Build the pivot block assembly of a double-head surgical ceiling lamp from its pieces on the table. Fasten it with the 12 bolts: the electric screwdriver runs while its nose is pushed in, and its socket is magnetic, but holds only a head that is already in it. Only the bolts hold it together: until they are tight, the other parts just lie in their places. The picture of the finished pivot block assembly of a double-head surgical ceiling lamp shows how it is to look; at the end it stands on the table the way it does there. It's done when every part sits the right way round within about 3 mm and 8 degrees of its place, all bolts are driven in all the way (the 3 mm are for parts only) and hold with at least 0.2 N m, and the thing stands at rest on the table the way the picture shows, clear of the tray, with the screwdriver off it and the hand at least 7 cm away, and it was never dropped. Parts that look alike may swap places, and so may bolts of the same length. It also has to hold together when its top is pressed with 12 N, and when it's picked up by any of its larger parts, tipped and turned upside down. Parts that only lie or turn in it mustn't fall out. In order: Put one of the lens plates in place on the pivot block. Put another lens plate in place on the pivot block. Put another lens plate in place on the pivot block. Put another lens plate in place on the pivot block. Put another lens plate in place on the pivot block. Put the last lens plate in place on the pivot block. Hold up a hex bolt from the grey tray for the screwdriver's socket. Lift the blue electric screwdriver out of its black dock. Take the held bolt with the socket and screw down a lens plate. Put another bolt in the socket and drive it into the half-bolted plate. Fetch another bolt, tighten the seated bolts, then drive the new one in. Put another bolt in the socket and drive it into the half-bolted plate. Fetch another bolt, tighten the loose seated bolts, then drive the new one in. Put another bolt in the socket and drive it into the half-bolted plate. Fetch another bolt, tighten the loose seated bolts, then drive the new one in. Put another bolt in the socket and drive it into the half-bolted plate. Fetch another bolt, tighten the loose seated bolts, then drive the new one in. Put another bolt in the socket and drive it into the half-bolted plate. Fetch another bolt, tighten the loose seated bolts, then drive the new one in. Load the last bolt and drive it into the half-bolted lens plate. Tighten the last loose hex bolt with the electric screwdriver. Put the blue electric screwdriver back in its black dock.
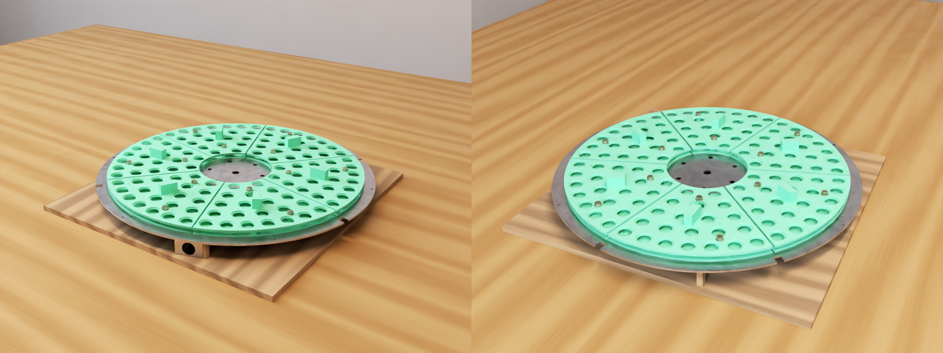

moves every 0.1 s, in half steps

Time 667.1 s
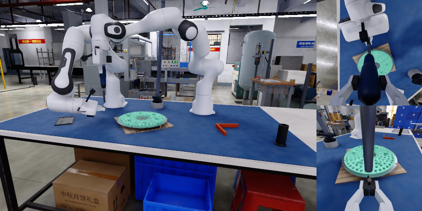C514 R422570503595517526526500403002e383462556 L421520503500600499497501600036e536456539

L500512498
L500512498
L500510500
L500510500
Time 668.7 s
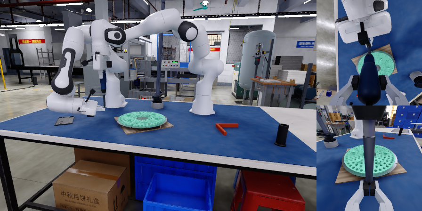C514 R422570503595517525526500403002e383462556 L421526503500600500497500600036e536457538

hold
L500512500
L500508500
hold
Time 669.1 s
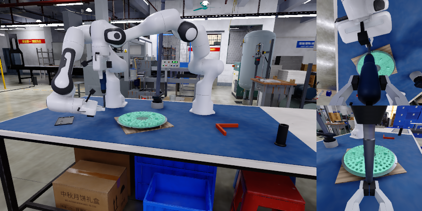C514 R422570503595517525526500403001e383462556 L421526503500600500497500600036e535457538

hold
hold
L502504500500494500500
L502502500500488500500
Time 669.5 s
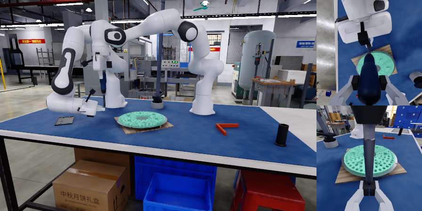C514 R422570503595517525526500403002e383462556 L421526503500600500496500600036e536457538

L500502500500482500500
L500504502500482498500
L500504502500488500500
R500500500500500500514
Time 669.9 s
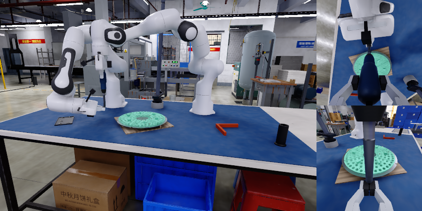C514 R422570503595517526526500403001e383462556 L421526503500600500484501599036e535457539

R500500500500500500513 L500504500
hold
hold
hold
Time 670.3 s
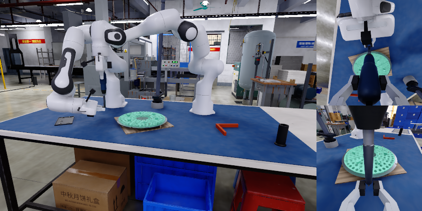C514 R422570503595517526526500403014e384462556 L421527503500600500484500599036e535457538

hold
L500496500
hold
L500494500
L500490500500504498500
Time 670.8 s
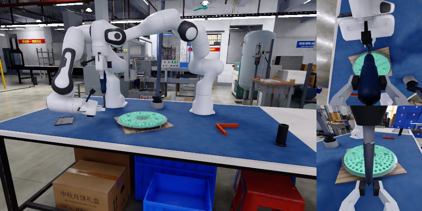C514 R422570503595517526526500403014e383462556 L421526503500600500484500599036e535457538

L500484500500508500500
L500480500500510500500
L500478500498508500500e505500495
L499480502500508500500
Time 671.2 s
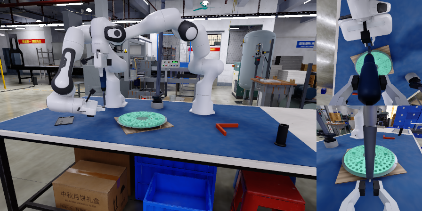C514 R422570503595517526526500403014e383462556 L421523503500600500490501599036e536456538

L500486500500508500500
L501490498500510500500
L500492500500508500500
L500494500500504500500
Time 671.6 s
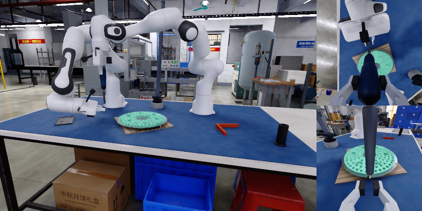C514 R422570503595517526526500403014e383462556 L421521503500600499497501600036e536456538

hold
L500498500
hold
hold
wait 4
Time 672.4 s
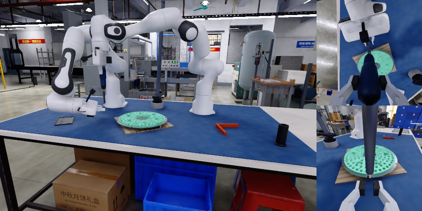C514 R422570503595517526526500403014e383462556 L421520503500600499497501600036e536456538

hold
hold
hold
hold
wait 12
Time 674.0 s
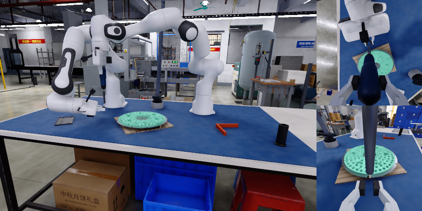C514 R422570503595517526526500403014e383462556 L421520503500600499497501600036e536456538

hold
hold
hold
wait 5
R500500500500500500496
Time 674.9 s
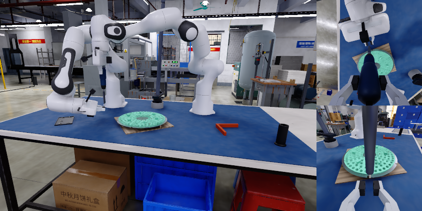C514 R422570503595517526526500403014e383462556 L421520503500600499497501600036e536456538

R491500498500500502500 L508498498
R480502495499500504500 L521496493
R463504491497500511500 L542500488
R444508489493496520500 L566506482
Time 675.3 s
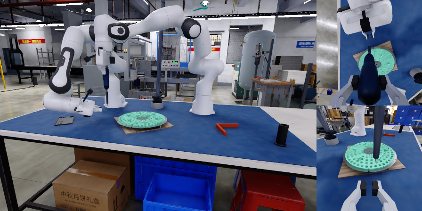C514 R416571502594523526526500404010e383462556 L428521501500600499497501600036e540453538

R437508493492490525500 L579522479
R441510504490484527500 L581536476
R448512513488480528500 L577546477
R448508515488478528500 L573544480
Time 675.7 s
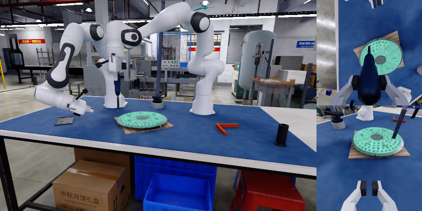C514 R403573503584543534538499407010e384459558 L444529496500600499498501600036e551445541

R448508515488478528500 L564538482
R448508515486478528500 L552534485
R448508513486476528500 L538532489
R449510512484476527500 L527532491
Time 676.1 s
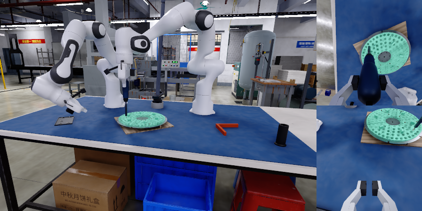C514 R391574506567562541552500415010e387455561 L455537493500600499497501600036e555442543

R449510512483478525500 L517526494
R449510512483478525500 L509518496
R449510512481478525500 L504510499
R450510514479476524500
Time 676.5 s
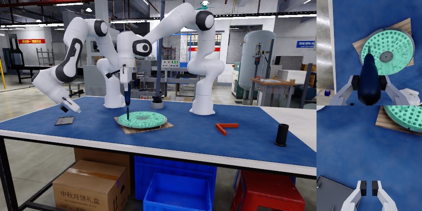C514 R380577509548578541565499424010e389452564 L457541492500600499497501600036e556443542

R450508514479476524500
R448508513479478522500
R448508513478478520500
R448510513476478520500
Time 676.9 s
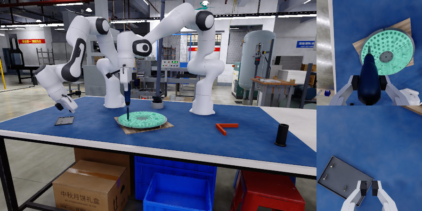C514 R370578512531588535576499435010e391447569 L456541492500600499497501600036e556443542

R449510512476478520500
R449510512476478518500
R451510512473478517500
R455516511473480517500
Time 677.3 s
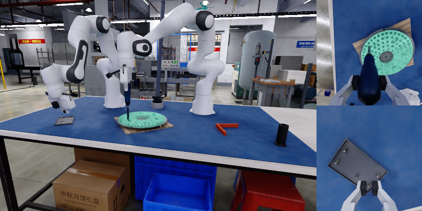C514 R358580514512597520587499450010e391444574 L456541492500600499497501600036e556443542

R463522507475480514500
R472528505476480512500
R481528505480484509500 L500498500
R487524505483488508500
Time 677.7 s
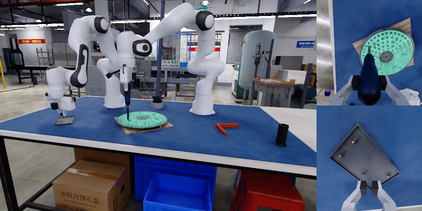C514 R352586515503600505593499462010e389445574 L456541492500600499497501600036e556443542

R491518504487490505500
R494512501491494504500
R498506500495486503500
R500502500498472500500
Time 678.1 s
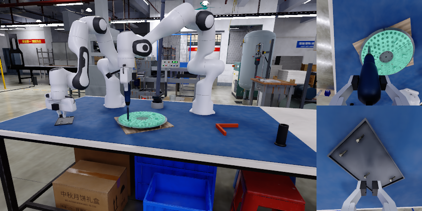C514 R351588516500600499596500472010e387446573 L456541492500600499497501600036e556443542

R500500500500450500500
R500500500500426500500
R500500500500414500500
R500500500500412500500
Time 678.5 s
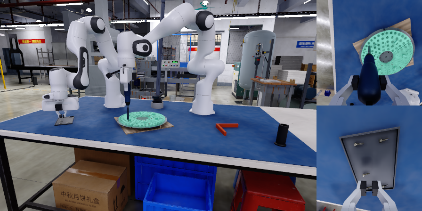C514 R351588516500600500596500528010e384446574 L457541492500600499497501600036e556443542

R500500500500412500500
R498500500500412498500
R500500500500412498500
R500500500500412500500
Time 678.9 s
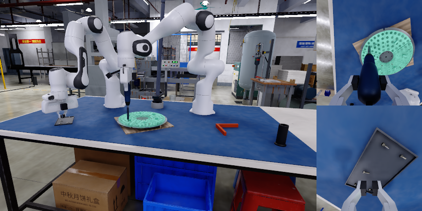C514 R352588515500600500557500582010e379446577 L457541492500600499497501600036e556443542

R500500500500412500500
R498500500500412500500
R500500500500412498500
R500500500500412498500
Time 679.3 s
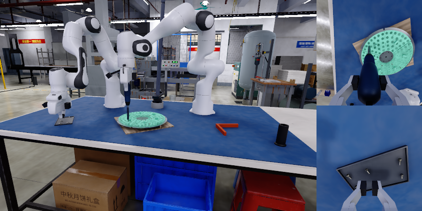C514 R352588515500600501493499600010e375447579 L456541492500600499497501600036e556443542

R500500500500424500500
R500500500500444500500
R500500500500470498500
R500500500500490498500
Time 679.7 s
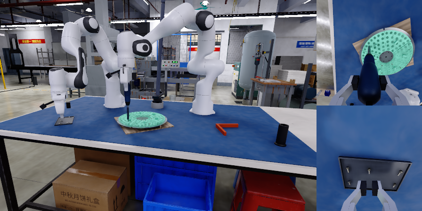C514 R352588515500600501458499591010e372447581 L456541492500600499497501600036e556443542

hold
hold
hold
hold
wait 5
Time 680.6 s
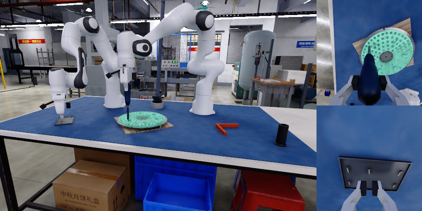C514 R352588515500600500458500591010e372447581 L456541492500600499497501600036e556443542

hold
hold
hold
hold
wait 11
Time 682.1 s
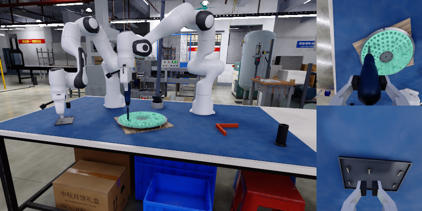C514 R352588515500600500458500591010e372447581 L456541492500600499497501600036e556443542

hold
hold
hold
hold
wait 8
